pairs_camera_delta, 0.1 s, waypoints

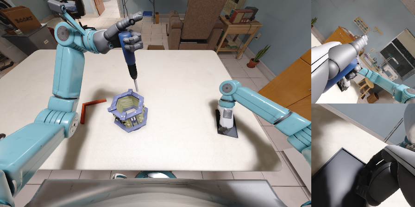R 348 130 552, 16 59 79, -26 80 -55, 0, tips 18 41 105, 19 54 107, 7 45 63. L -53 -142 267, 63 63 -45, -78 50 -39, 0, tips 66 -94 80, 22 -44 79, 5 -43 79. Base. Head 0 55. Camera 525, 0 -57 -82

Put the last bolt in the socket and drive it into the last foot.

R: position x=+0 y=+2 z=+1 thumb thumb_x=+0 thumb_y=+3 thumb_z=-1 index index_x=+0 index_y=-3 index_z=-1 middle middle_x=+0 middle_y=+0 middle_z=-1 | L: position x=+1 y=+0 z=+0 rotation rx=+0.3 ry=-0.6 rz=+0.2 thumb thumb_x=-3 thumb_y=-2 thumb_z=+0 index index_x=+1 index_y=-1 index_z=-4 middle middle_x=+0 middle_y=-1 middle_z=-5 | base forward=+0 left=+0 turn_left=+0.0 | head pan=+0.2 tilt=-0.2
